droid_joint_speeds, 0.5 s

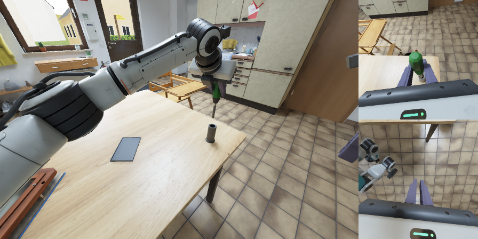R joints 130 74 -101 105 -72 114 -2, 368 -401 213, -1 0 -100, 58 -81 -1, 10. L joints 99 -6 -71 56 67 -70 28, 648 -156 259, 59 -41 -70, -57 -82 0, 30. Torso joints 217. Base. Camera 160 0 446, 84 0 -55, 0 -100 0

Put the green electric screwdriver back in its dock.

[-0.16, -0.01, 0.19, -0.01, -0.02, 0.04, 0.01, 0.92, 0.00, 0.01, 0.01, 0.00, 0.00, 0.00, -0.01, 1.00, -0.002, 0.000, 0.000, 0.000]
